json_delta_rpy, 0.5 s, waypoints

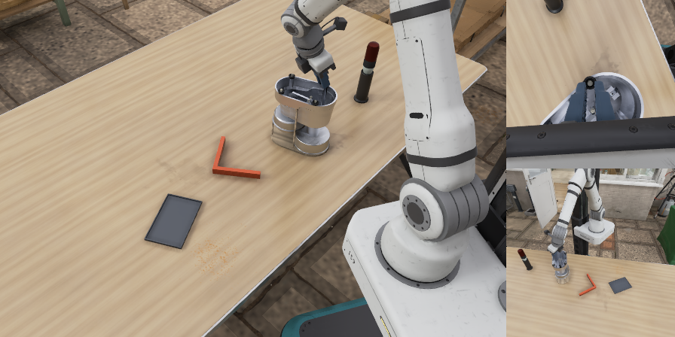R 61 -513 963, -40 -7 -91, -19 98 1, 10. Base. Camera 508 372 1679, -19 -65 -74, -96 27 1

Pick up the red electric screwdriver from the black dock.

{"arm": {"position": {"x": -27.7, "y": -14.6, "z": 48.0}, "rotation": {"roll": 2.2, "pitch": -4.0, "yaw": 9.9}, "grip": 0.44}, "base": {"forward": 0.0, "left": -0.1, "turn_left": 0.0}}
